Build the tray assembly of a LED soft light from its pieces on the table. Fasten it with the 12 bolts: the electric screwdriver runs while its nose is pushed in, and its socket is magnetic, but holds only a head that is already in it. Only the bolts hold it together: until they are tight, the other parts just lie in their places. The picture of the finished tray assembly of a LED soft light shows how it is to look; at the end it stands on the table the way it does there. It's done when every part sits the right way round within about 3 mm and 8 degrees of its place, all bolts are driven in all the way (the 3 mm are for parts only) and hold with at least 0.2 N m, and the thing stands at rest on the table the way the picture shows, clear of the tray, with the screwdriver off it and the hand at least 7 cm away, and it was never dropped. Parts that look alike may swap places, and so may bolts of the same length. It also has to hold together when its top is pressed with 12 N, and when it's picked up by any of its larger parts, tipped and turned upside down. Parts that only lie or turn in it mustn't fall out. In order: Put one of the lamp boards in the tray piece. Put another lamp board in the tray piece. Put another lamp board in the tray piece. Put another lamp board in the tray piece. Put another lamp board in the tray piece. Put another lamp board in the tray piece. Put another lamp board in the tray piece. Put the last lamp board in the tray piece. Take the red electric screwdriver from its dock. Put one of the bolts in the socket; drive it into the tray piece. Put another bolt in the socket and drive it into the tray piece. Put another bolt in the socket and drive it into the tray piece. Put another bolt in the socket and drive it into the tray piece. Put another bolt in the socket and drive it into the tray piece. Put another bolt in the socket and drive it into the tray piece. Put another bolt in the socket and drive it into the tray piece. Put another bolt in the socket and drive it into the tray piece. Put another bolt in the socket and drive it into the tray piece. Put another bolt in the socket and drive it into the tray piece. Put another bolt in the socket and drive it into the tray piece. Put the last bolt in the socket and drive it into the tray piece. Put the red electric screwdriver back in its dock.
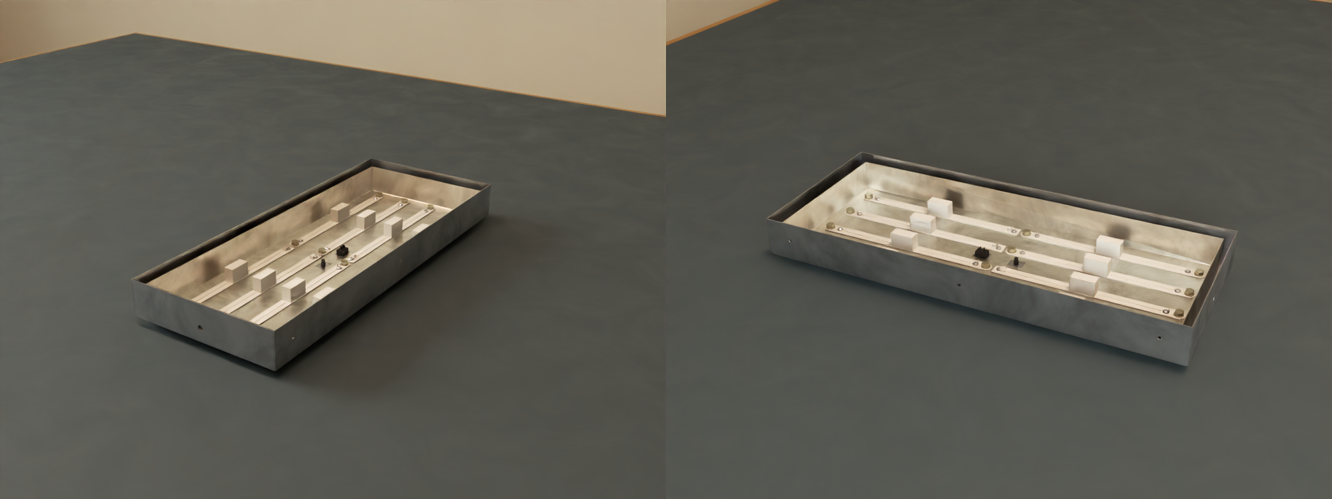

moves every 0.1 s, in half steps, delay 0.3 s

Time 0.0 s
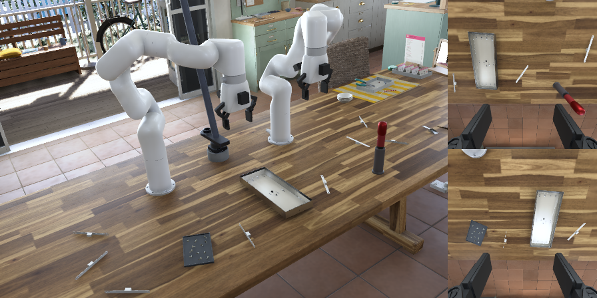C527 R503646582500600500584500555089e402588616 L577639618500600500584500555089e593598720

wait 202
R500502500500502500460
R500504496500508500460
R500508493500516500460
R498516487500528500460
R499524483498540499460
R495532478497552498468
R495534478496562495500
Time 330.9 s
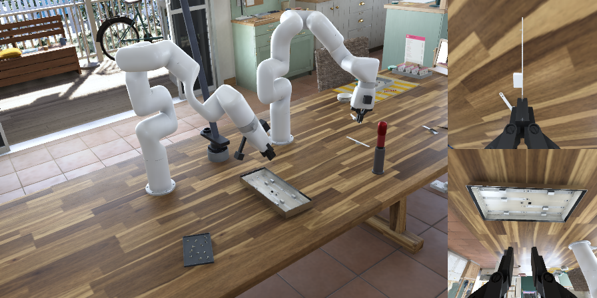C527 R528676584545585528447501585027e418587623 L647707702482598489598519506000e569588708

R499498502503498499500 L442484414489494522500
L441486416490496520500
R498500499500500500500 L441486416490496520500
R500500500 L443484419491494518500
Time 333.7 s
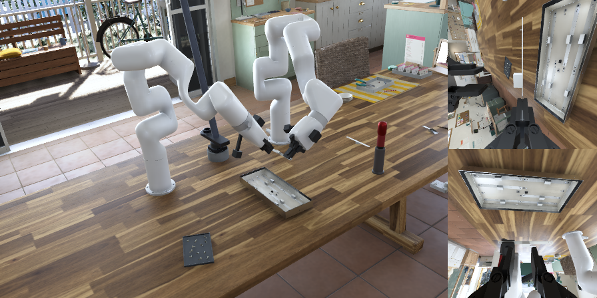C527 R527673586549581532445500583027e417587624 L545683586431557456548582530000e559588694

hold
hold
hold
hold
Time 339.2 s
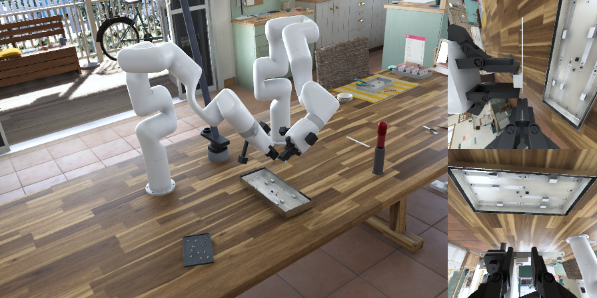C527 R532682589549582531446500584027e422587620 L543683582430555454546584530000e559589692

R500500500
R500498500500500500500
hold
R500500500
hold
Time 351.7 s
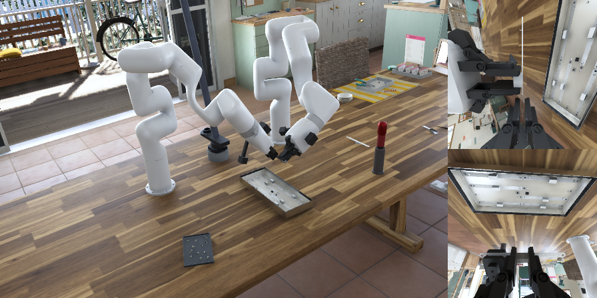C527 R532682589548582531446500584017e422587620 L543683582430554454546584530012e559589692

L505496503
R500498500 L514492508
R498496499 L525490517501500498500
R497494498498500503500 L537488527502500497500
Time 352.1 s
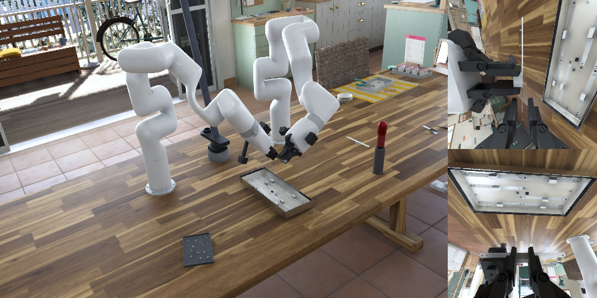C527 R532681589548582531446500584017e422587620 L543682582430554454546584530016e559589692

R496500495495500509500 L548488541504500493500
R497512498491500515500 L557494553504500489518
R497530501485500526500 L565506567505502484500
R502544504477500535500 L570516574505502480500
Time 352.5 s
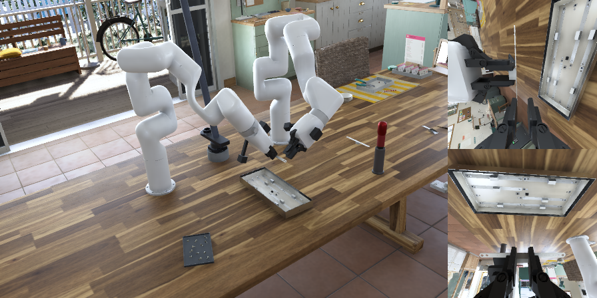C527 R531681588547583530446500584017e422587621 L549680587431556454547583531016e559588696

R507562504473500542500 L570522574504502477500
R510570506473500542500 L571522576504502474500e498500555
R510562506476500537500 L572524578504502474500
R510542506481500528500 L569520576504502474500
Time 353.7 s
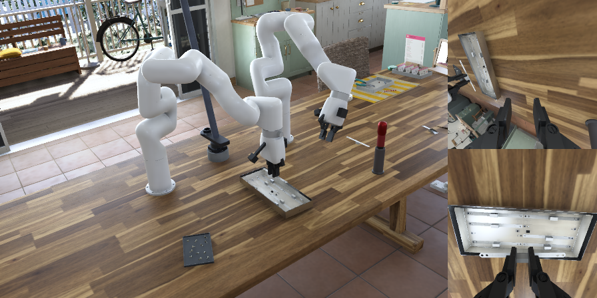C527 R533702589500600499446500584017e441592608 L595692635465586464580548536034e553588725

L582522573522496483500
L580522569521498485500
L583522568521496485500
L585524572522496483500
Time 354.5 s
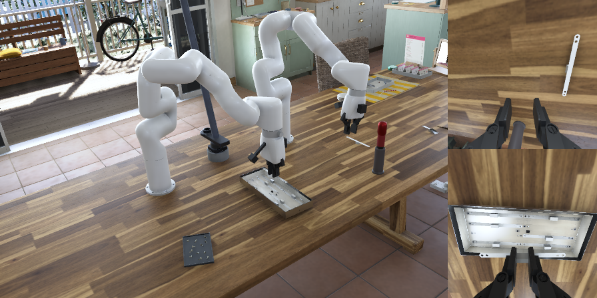C527 R533702589500600499446500584017e441592608 L631702668490599491586514549034e556587715

L537532532509500489500
L524528519
L512522507502500497500
L505514503
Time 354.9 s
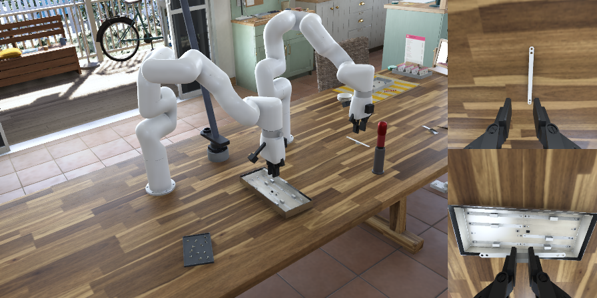C527 R533702589500600499446500584017e441592608 L643708679498600499586502551034e563587710

hold
hold
hold
hold
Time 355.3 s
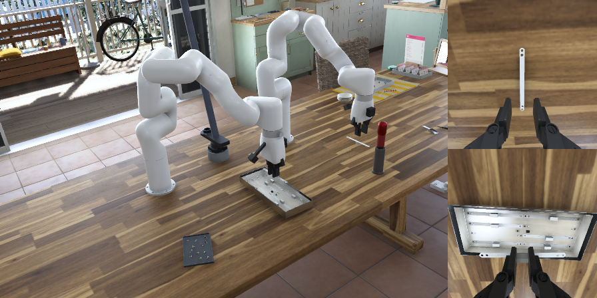C527 R533702589500600499446500584017e441592608 L644711680499600500586501551034e565587708

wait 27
R499500502500498500500
R499500502500492500500
R496500502500486500500
R492498505500476500500
R489496507499464497500
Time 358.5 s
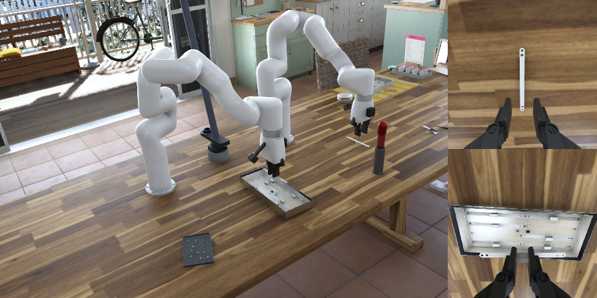C527 R533702590500600499445500584017e441592608 L644711680500600500586500551034e565587708

R482494510498452496500
R475490511496444495500
R470484515494440494500
R467482513494438494500
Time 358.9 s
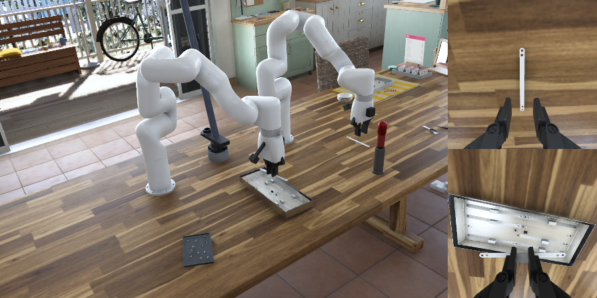C527 R532701591501600499428502569017e438590610 L644711680500600500586500551034e565587708

R464482513494438494500
R466482514492440493500
R468482514490438494500
R469486512490438497500
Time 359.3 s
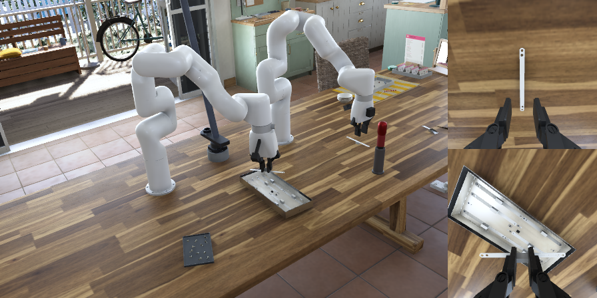C527 R525698594506600497405507530017e428588618 L644711680500600500586500551034e565587708

R477490512491438499500
R481494512490438501500
R485500510491438504500
R492504509492438505500
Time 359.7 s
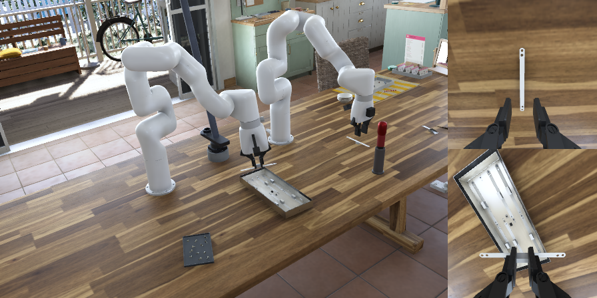C527 R518694597513599494402511483017e419587625 L644711680500600500586500551034e565587708

R499510509493436508500
R504514509493434508500
R509518508495436509500
R515522507497434510500
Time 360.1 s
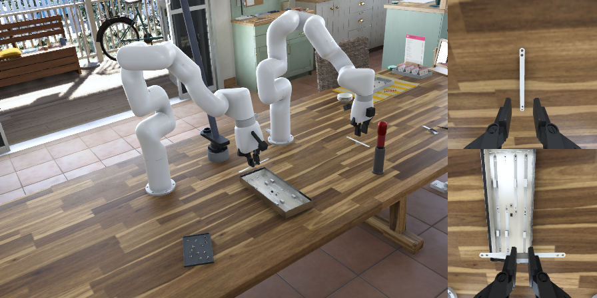C527 R516694599513599494420506440017e417587625 L644711680500600500586500551034e565587708

R518526509497432512500
R519526507500434512500
R519526507500434512500
R516524508501434510500
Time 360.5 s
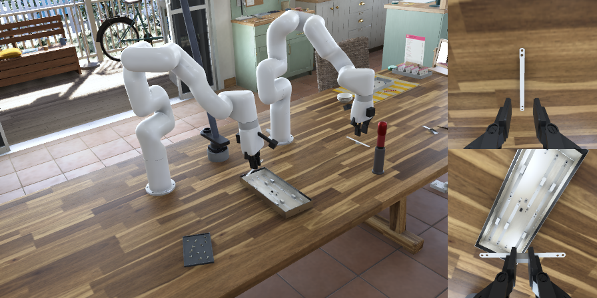C527 R518699601508600495459499409017e424587621 L644711680500600500586500551034e565587708

R515522509502434508500
R512520507501440505500
R508522507501446505500
R503524507501458503500
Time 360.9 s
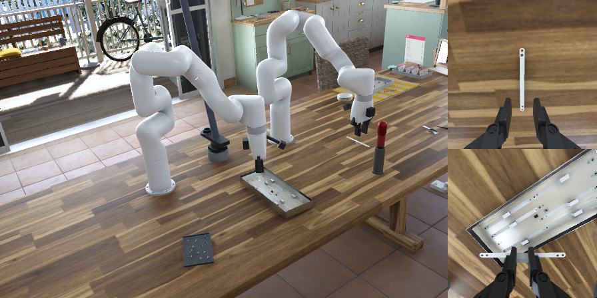C527 R522704602501600498508498400017e433588616 L644711680500600500586500551034e565587708

R501526505502470501500
R498524503500484500500
R499518502500492500500
R499512502
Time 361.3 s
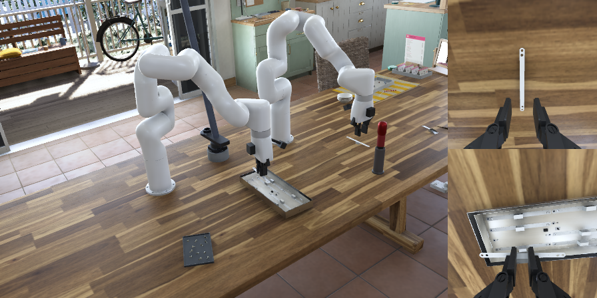C527 R523709604498600499544500410017e437590613 L644711680500600500586500551034e565587708

R500506500
hold
hold
hold
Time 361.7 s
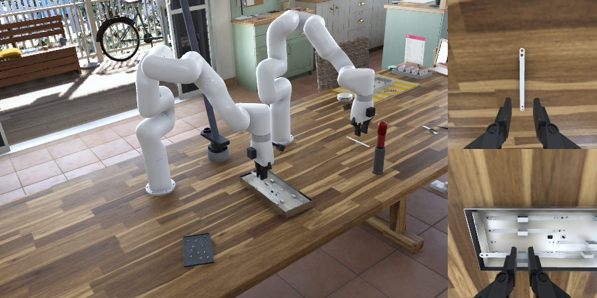C527 R523713604498600499549500413017e439590612 L644711680500600500586500551034e565587708

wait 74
R500498500
R500494500
R501488498
R502484497500508500500
R503480495500516500500
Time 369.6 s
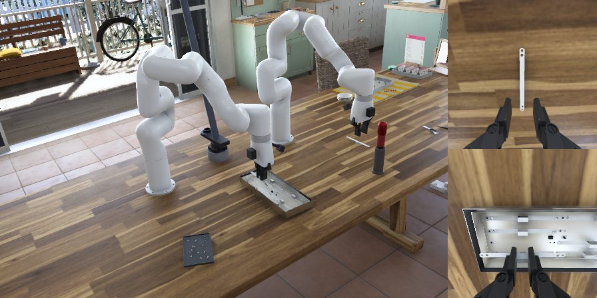C527 R523713604498600499549500413017e439590612 L644711680500600500586500551034e565587708

R506478490500528500500
R510480487500540500500
R512488484500550500500
R513496482498560499500
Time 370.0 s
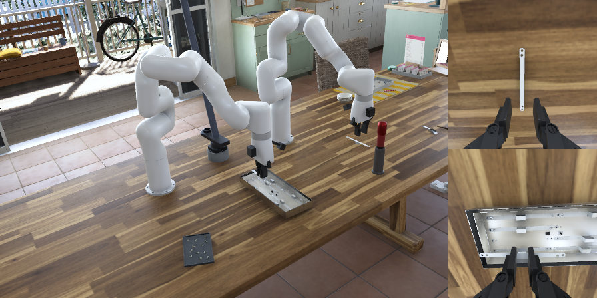C527 R523709603498600499541500409017e437590613 L644711680500600500586500551034e565587708

R512500479498564499500
R517498480498562499500
R515498479500562500500
R513502482501564498500
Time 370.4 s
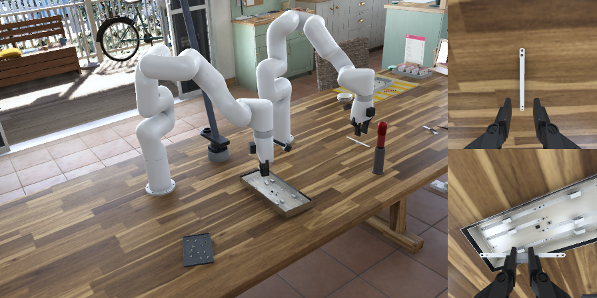C527 R526707600498600500501500400017e438590612 L644711680500600500586500551034e565587708

R516500481499564497500
R516500481498564499500
R515500479500564500500
R513500478500564500500
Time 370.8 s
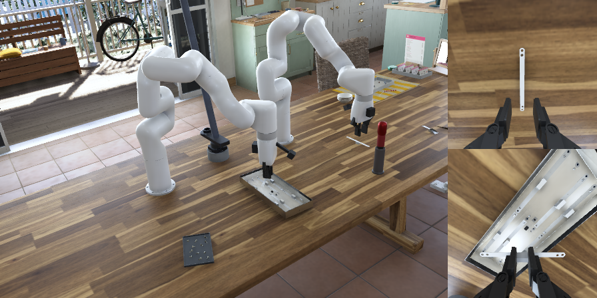C527 R529707595499600500455500411017e441591611 L644711680500600500586500551034e565587708

R515500479501564498500
R515500483501564498500
R512500479500564500500
R513498478498564499500
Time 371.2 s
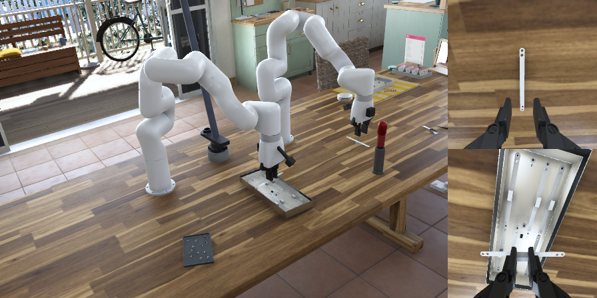C527 R533707591500600500419500442017e444592609 L644711680500600500586500551034e565587708

R515500479500564500500
R517500480501564498500
R515500479501564498500
R513502478500564500500
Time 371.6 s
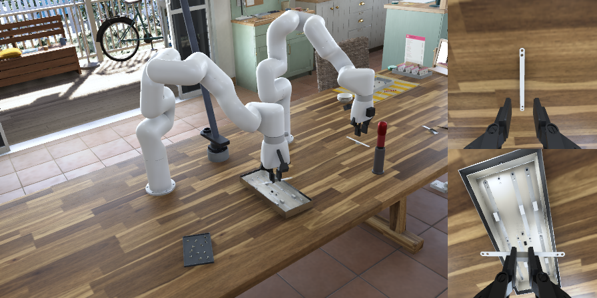C527 R535707586500600500401500487017e446594608 L644711680500600500586500551034e565587708

R517500480500564500500
R516500481500562500500
R514502480501564498500
R513500482501562498500
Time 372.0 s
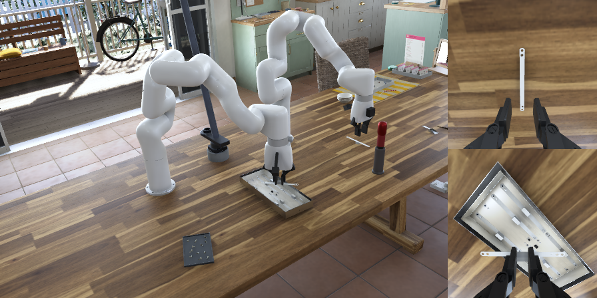C527 R539707582501600500406501535017e449595607 L644711680500600500586500551034e565587708

R512506484500554500500
R509516485500546500500
R506522490500532500500
R505520491501520498500
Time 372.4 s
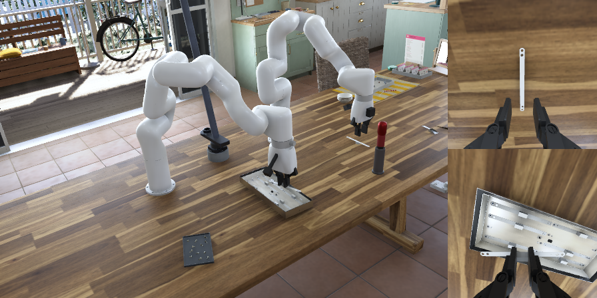C527 R542707578502600500429501570017e452596607 L644711680500600500586500551034e565587708

R505518496501510498500
R501514498500504500500
R500508500
hold
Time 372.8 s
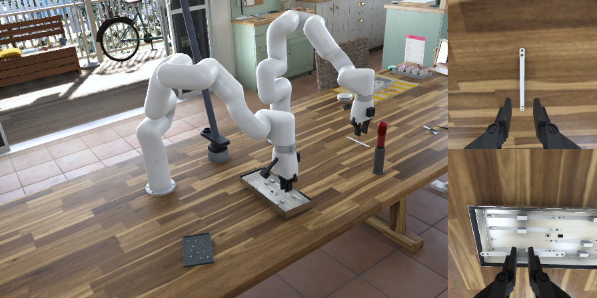C527 R544711575502600500450501587017e456599606 L644711680500600500586500551034e565587708

hold
hold
hold
hold
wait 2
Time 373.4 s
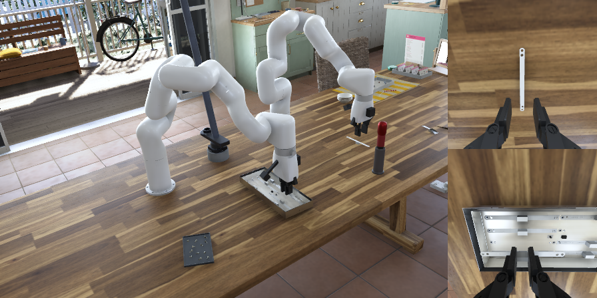C527 R544713575502600500451501587017e456599606 L644711680500600500586500551034e565587708

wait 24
R500498500
R500494500
R496488500
R484484495500498500500
R469484493500494500500
R451488489500490500500
R434494486500486500500
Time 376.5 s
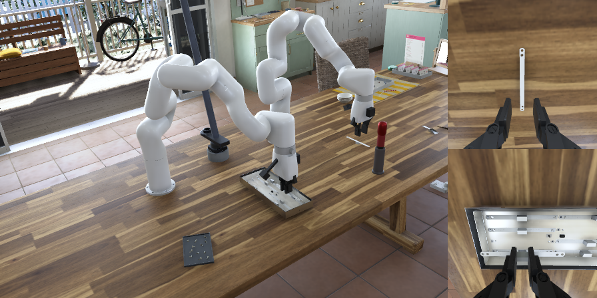C527 R542710575502600500450501587017e454598607 L644711680500600500586500551034e565587708

R416506480500482500500
R405516480501480503500
R398518479499480502500
R400518477500478500500
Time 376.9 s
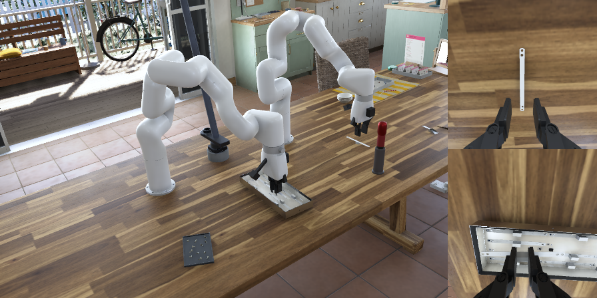C527 R529709572502600500442501581017e445593608 L644711680500600500586500551034e565587708

R402518476500480500500
R401518478499480502500
R413516482499482502500
R424518487500486500500
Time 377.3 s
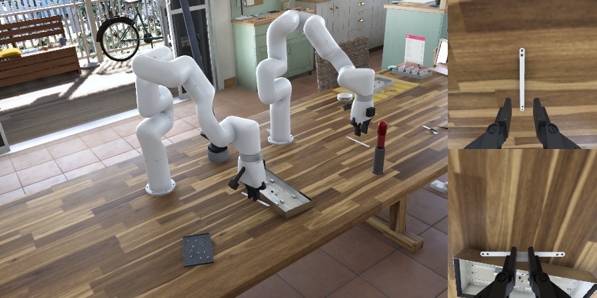C527 R510713568502600500431501572017e437590609 L644711680500600500586500551034e565587708

R445522490500488500500
R465524493499492502500
R480524495
R489522498
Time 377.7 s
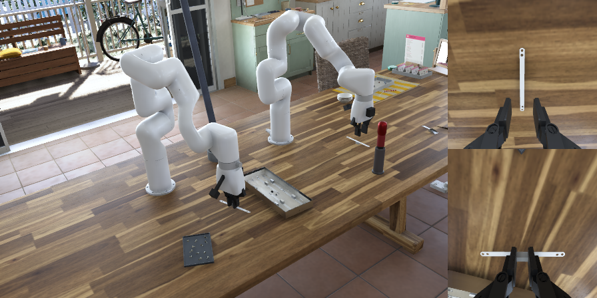C527 R491717564502600500422501562017e428588611 L644711680500600500586500551034e565587708

R497520501
R500514500
R500508500
R500506500501498498500
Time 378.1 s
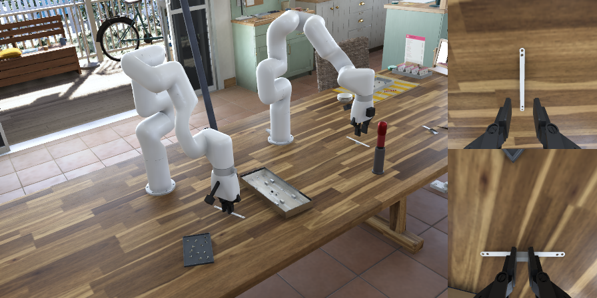C527 R488722563501600500421501561017e430589609 L644711680500600500586500551034e565587708

hold
R500502500500500500500
hold
hold
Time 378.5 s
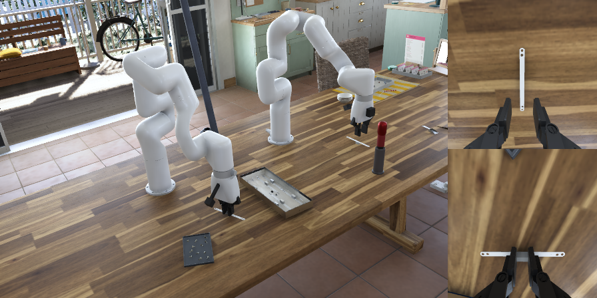C527 R488723563502600500420501561017e431589609 L644711680500600500586500551034e565587708

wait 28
R500502500500500500515
R500502500500500500510
hold
hold
hold
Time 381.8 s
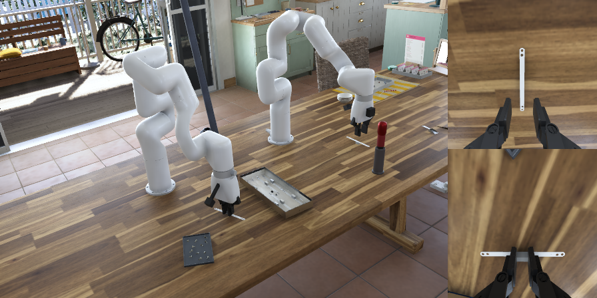C527 R488723563502600500421501561017e431589609 L644711680500600500586500551034e565587708

hold
R500498500
R500494500
R502488501
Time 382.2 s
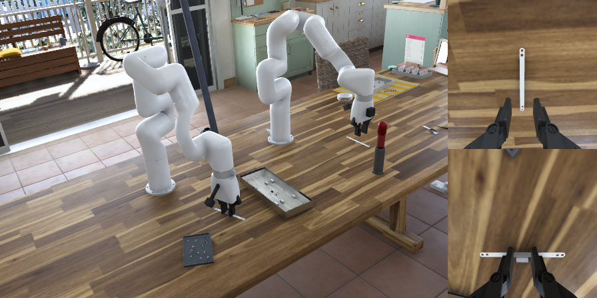C527 R488724563501600500421501561027e431589609 L644711680500600500586500551034e565587708

R502476501
R503464502
R506454506
R509450512501500503500
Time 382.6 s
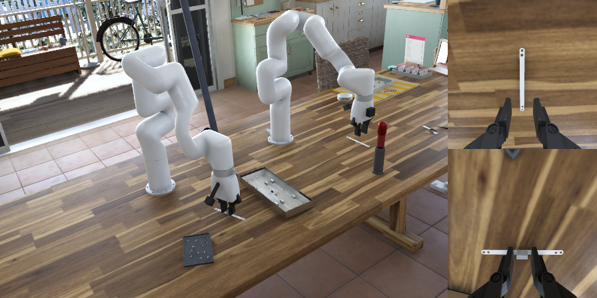C527 R488721564501600500420501561027e429588610 L644711680500600500586500551034e565587708

R510458515
R509472512501500503500
R507494509
R506504506
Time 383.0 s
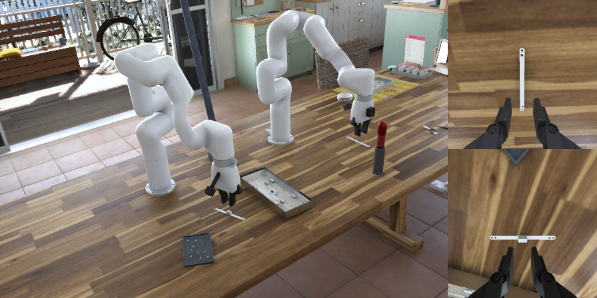C527 R489712565501600500420501561027e423587614 L644711680500600500586500551034e565587708

R501512503
R502510501
hold
R500502500
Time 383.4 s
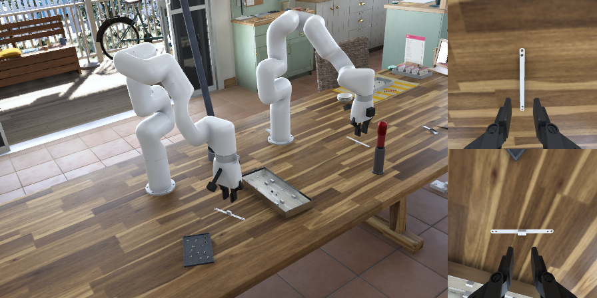C527 R490711567500600500421500561027e422587615 L644711680500600500586500551034e565587708

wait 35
R498502499
R498508496
R492518493
R489530487
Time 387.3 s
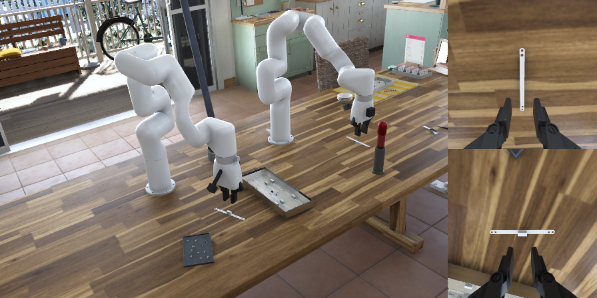C527 R491712567500600500420500561027e423587615 L644711680500600500586500551034e565587708

R489538484
R490540489
R494536494
R498526496
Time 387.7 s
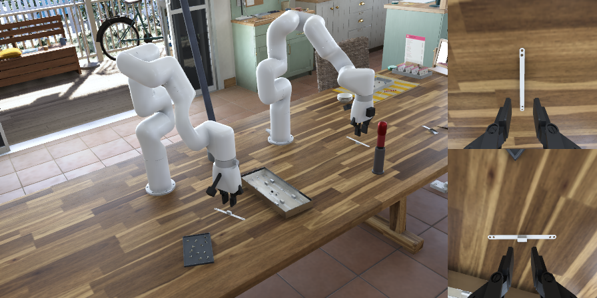C527 R489717565500600500420500561027e427588611 L644711680500600500586500551034e565587708

R498518499
R500510500
hold
R500502500
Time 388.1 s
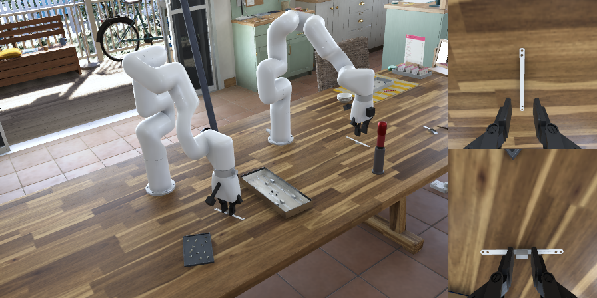C527 R488723564500600500421500561027e431589609 L644711680500600500586500551034e565587708

R500500500500500500482
hold
hold
hold
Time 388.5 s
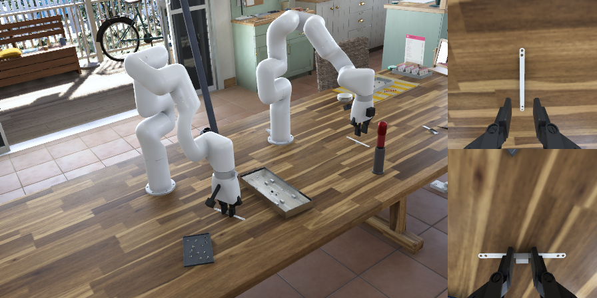C527 R488725564500600500420500561027e432589608 L644711680500600500586500551034e565587708

hold
hold
hold
hold
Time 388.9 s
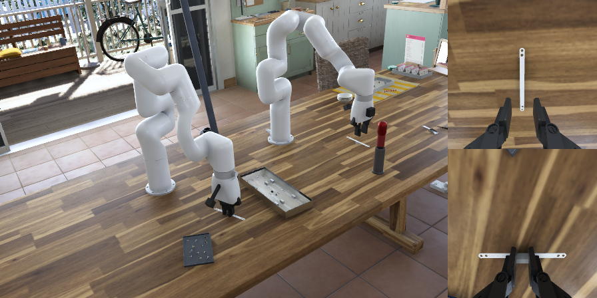C527 R488725564500600500421500561017e432589608 L644711680500600500586500551034e565587708

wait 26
R500494500
R500486500500502500500
R503474499500506500500
R505462499500508500500
R521454501500512500500
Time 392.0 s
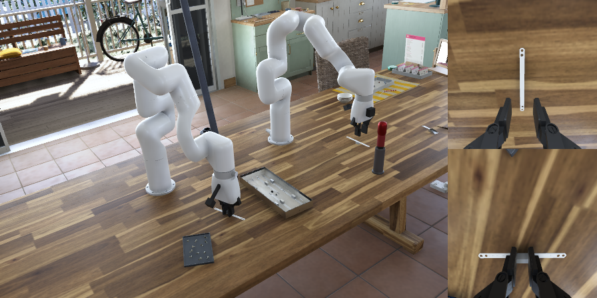C527 R488724564500600500421500561017e431589609 L644711680500600500586500551034e565587708

R535456507499514502500
R556462512499516502500
R571472514502516501500
R586480519502516501500
